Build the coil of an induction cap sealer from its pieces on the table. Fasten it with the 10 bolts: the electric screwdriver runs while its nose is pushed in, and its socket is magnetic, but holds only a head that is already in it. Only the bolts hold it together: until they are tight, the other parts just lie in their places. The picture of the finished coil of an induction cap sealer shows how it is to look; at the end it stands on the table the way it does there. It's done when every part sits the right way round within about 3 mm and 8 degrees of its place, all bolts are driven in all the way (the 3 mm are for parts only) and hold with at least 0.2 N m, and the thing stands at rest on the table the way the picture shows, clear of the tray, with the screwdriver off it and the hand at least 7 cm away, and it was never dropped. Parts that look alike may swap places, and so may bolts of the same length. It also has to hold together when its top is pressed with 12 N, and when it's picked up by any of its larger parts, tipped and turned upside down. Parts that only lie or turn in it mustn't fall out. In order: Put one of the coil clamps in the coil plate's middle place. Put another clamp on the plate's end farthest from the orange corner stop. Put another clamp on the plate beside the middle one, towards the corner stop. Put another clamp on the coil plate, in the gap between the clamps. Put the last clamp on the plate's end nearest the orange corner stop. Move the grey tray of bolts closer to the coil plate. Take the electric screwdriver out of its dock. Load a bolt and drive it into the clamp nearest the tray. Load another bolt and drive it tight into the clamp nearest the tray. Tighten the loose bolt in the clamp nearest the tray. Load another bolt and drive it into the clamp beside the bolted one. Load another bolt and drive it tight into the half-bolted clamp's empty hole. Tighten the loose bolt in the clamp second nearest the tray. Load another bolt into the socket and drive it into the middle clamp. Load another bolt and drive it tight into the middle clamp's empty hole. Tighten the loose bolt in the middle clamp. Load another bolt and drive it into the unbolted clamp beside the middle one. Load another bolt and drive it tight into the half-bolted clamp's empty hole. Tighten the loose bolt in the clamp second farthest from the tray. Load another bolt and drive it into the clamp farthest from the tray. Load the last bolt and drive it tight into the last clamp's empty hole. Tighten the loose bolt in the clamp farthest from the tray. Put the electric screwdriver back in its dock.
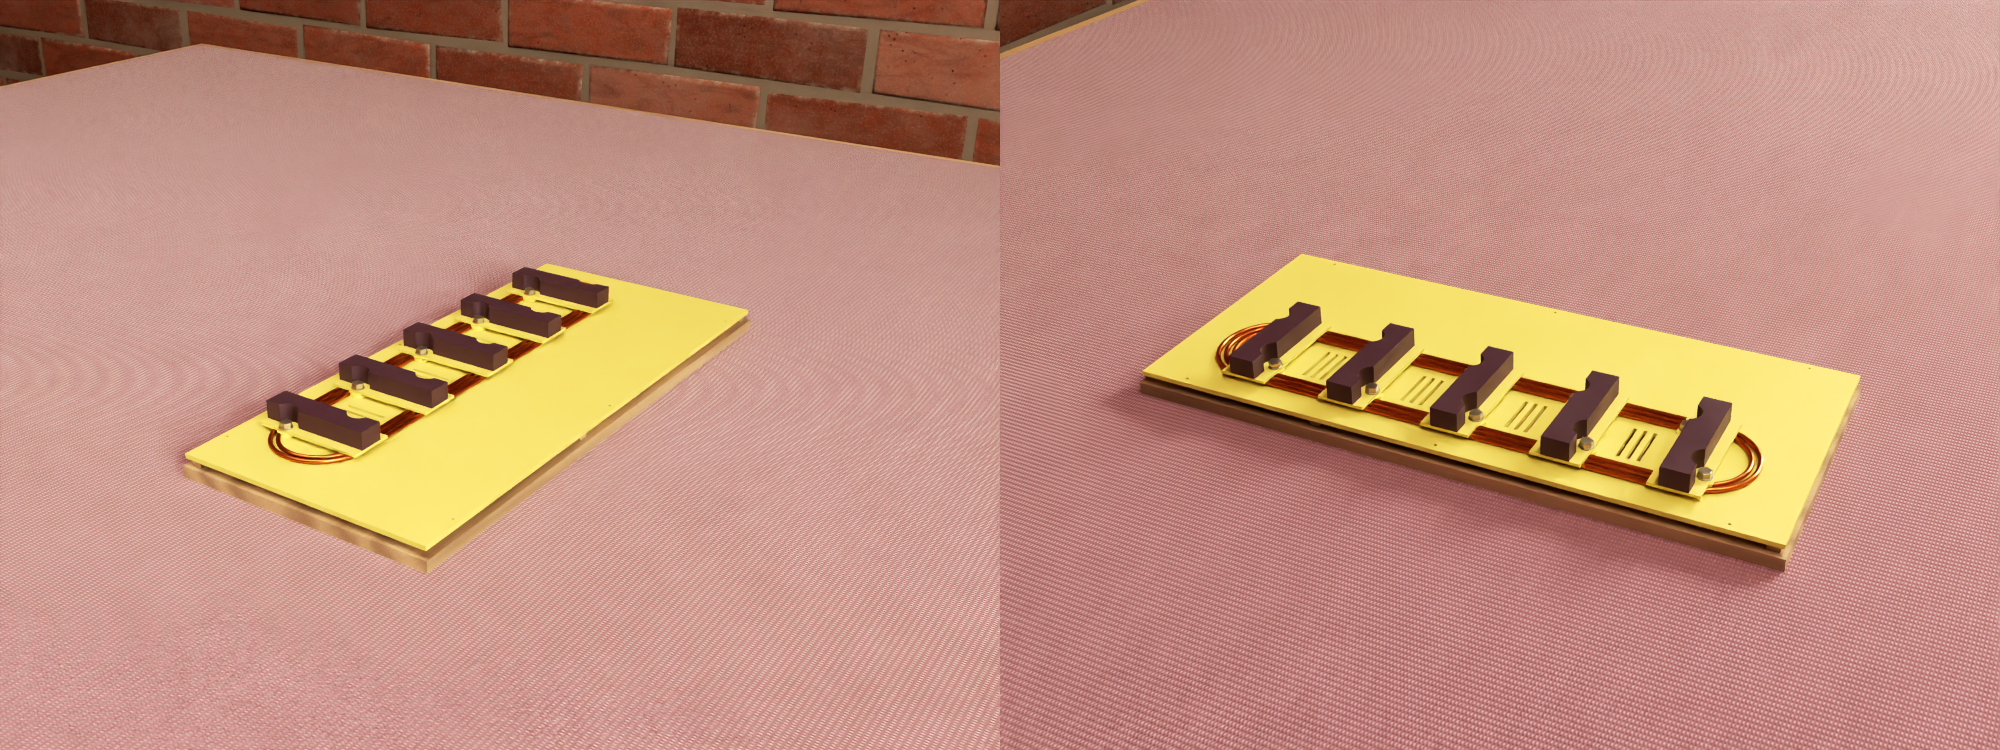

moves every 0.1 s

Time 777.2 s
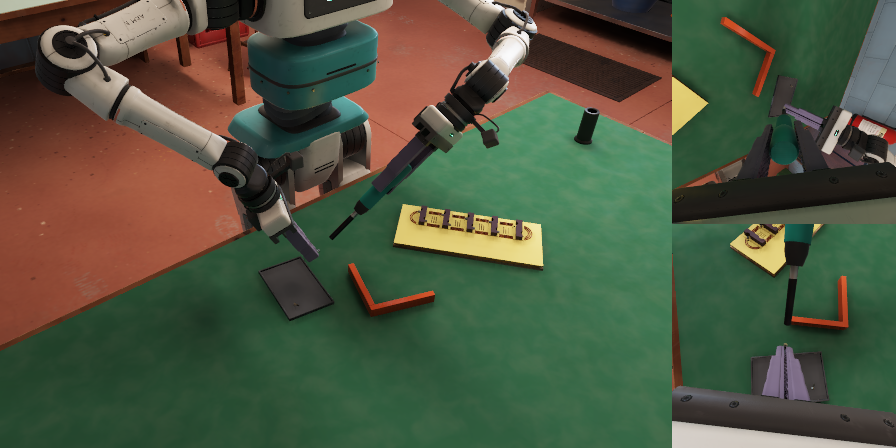C540 R496701468547587515531500405002e402603469 L527669478433570475460438432035e600627565

L500499501
hold
hold
hold
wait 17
L498501500
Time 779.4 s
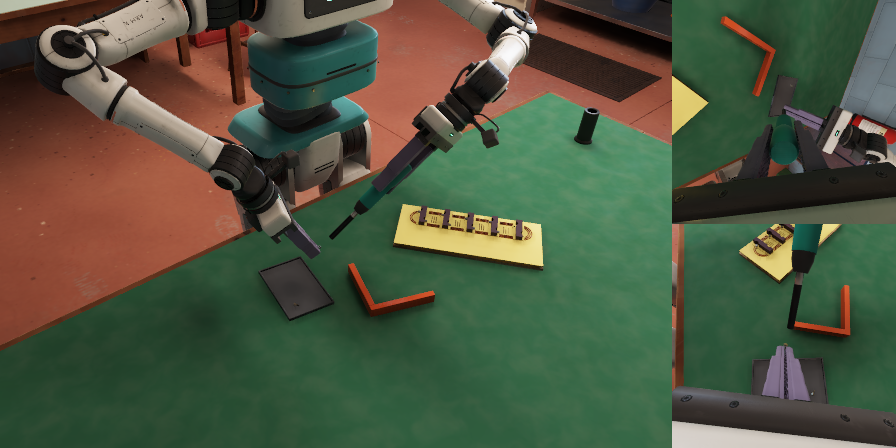C540 R497700469548586518534500406002e401603469 L527669479433570475460438432035e600627565

L496503499
L493505499
L492506499
L492507499
L494506499
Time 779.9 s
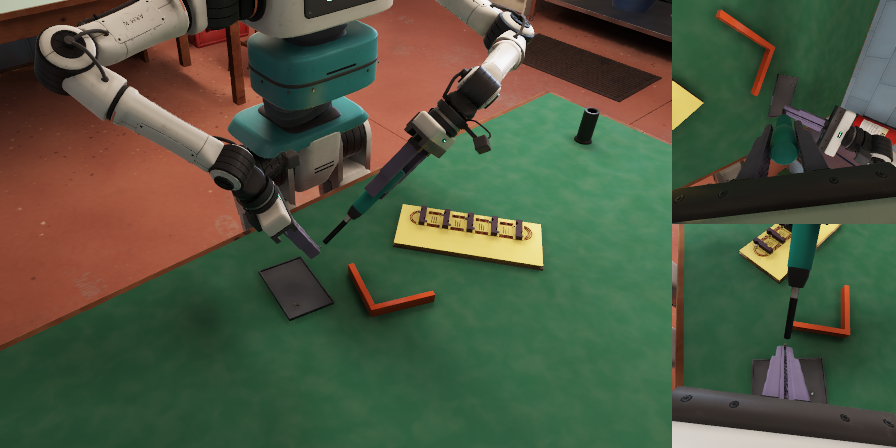C540 R497700469548586518534500406002e401603469 L524672478433570476460438432035e598629564

R500499500 L495504499
L497502499
L498501500
L498501500
hold
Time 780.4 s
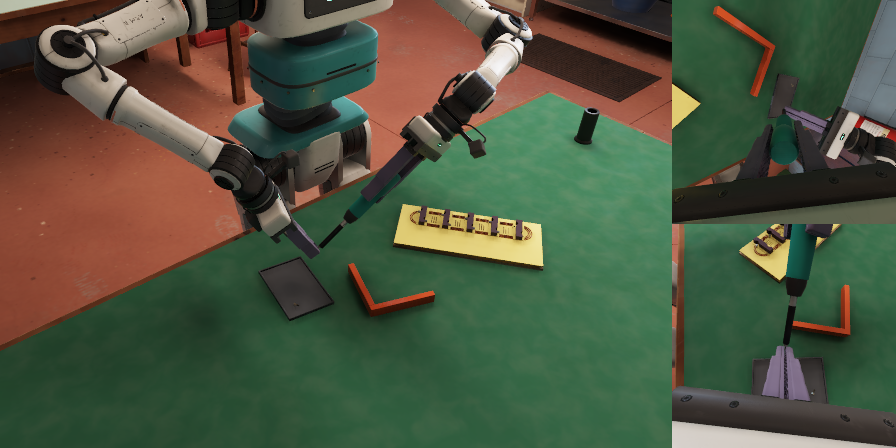C540 R496700469548586518534500406002e401603469 L522674478433570475460438432035e597630563

R501499500500500499500 L498500500
hold
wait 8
L498499500
L497498500
hold
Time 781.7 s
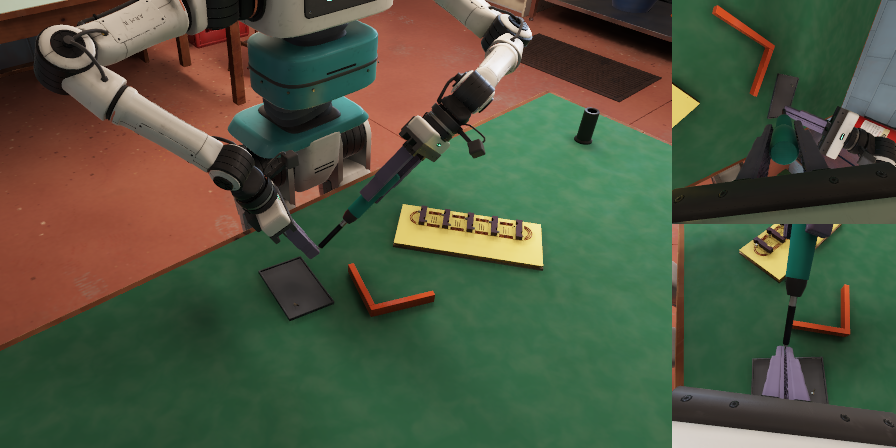C540 R496700469548586518534500406002e401603469 L522674477433570475460438432035e597629563

hold
L500500499
L501501499
L501501501
L500501502
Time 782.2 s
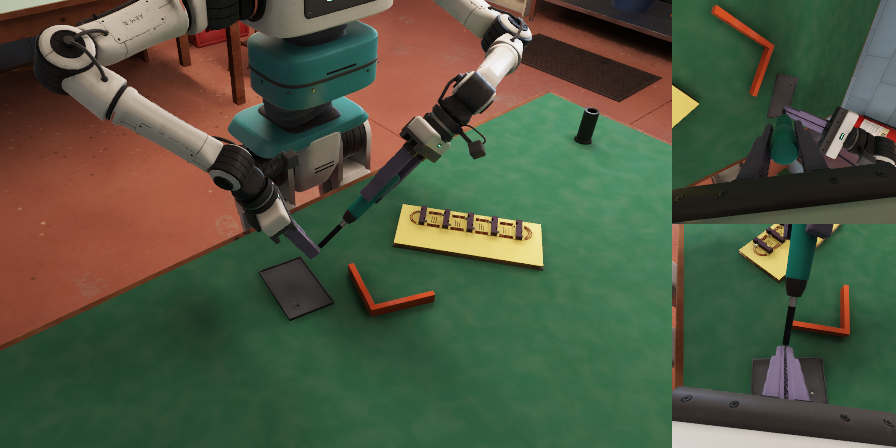C540 R497700469548586518534500406002e401603469 L522674477433570475460438432035e597630563

L498500502
L497500501
L497501500
L497502499
L497503499
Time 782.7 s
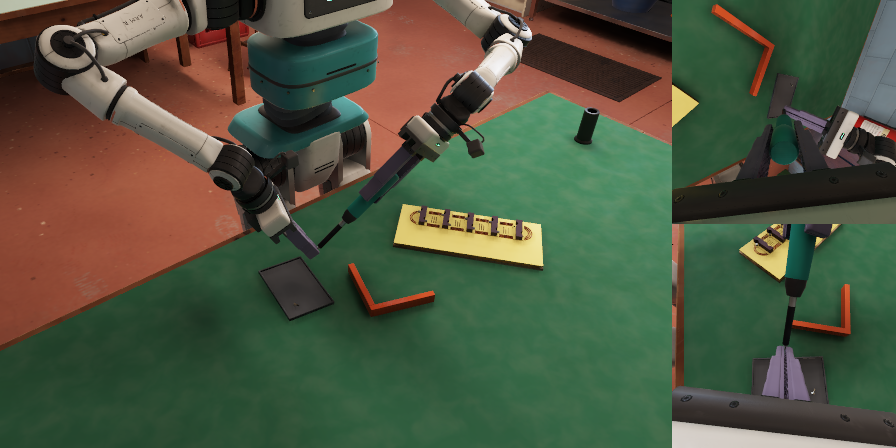C540 R496701469548586518534500406002e401603469 L521674477433570475460438432035e597630563

L496503499
L495503499
L495503499
L496502499
hold
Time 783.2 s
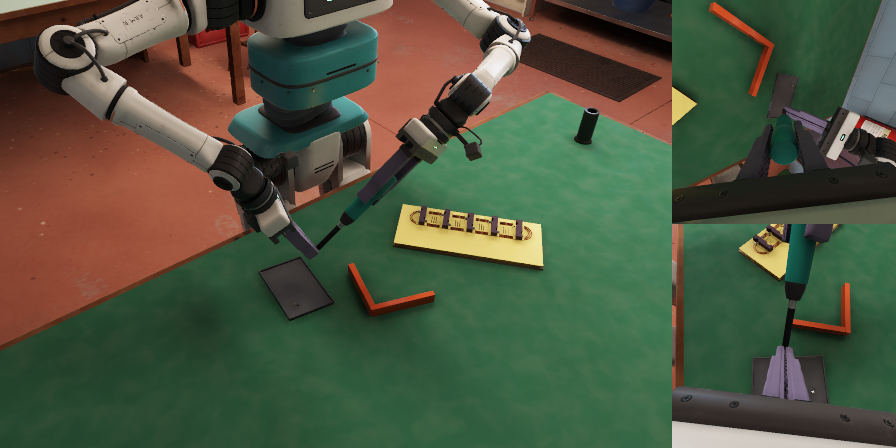C540 R496701469548586517534500406002e401603469 L520675477433570476460438432035e596630562

R503497501501500498500
R503498502502500495500
R504498503503500491500 L497501500
R504498503504500488500
R503499502505500486500 L496500498
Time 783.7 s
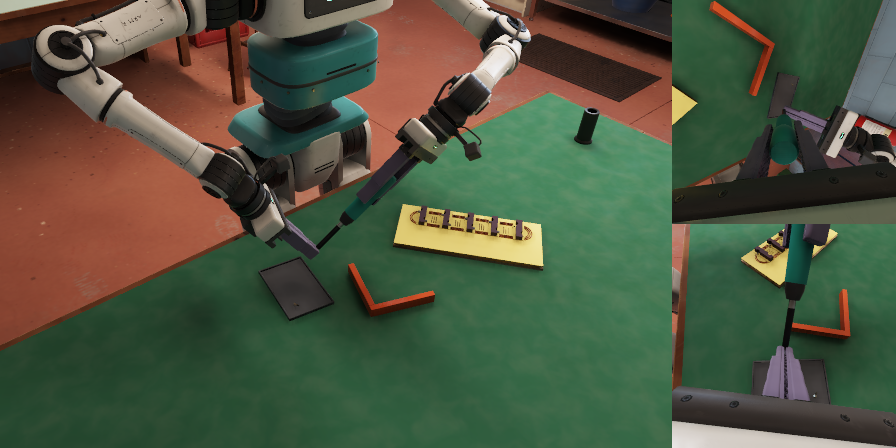C540 R496701469556580521534501406002e399604471 L520675477433570476460439432035e596630562

R503499500504500488500 L496500498
R504498500
R504497501500499497500
R504497502500499498500 L499499500
L499498501
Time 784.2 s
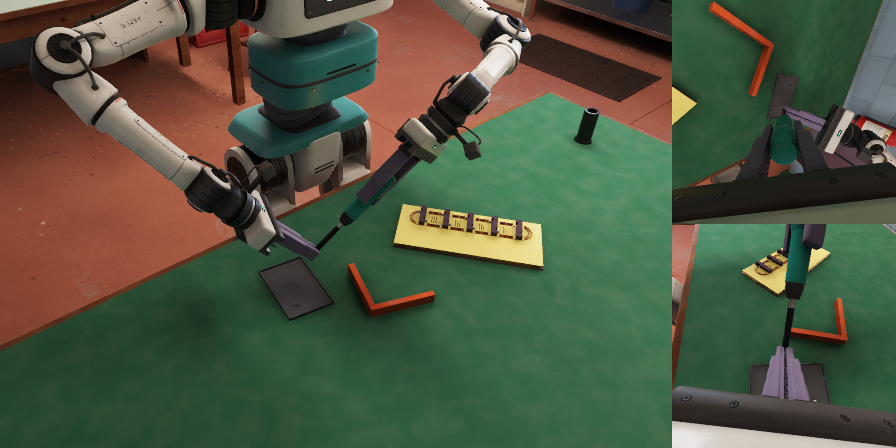C540 R497701469564573523534500406002e398605472 L520675477433571476460439432035e596630562

L500498501
L500498501
L500498500
hold
hold
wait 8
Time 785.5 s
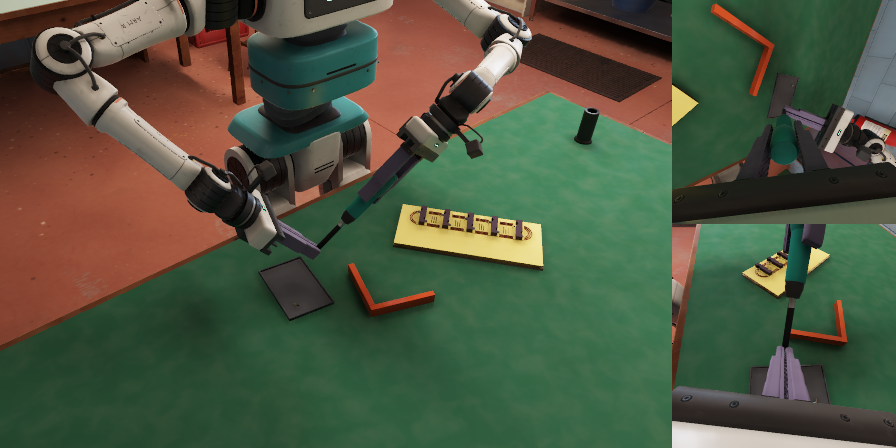C540 R497701469565572524534500406002e398605471 L521674477433570476460439432035e597629563

R501499501500500500515
R501500501500500500507
hold
hold
R499500500500500500495
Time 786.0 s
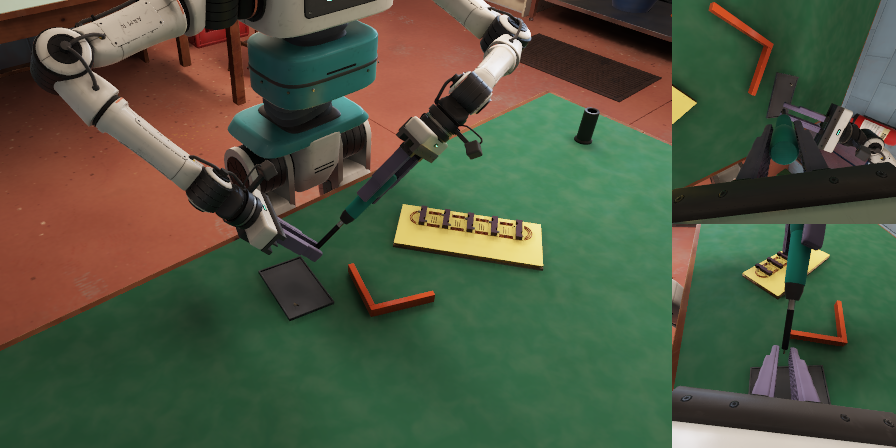C540 R498700469565572524534500406017e398605471 L521674477433570476460438432035e597630563

hold
R500500500500500500497 L500500500
L502498501
R500500500500500500497 L504496501
L509493502500500499500
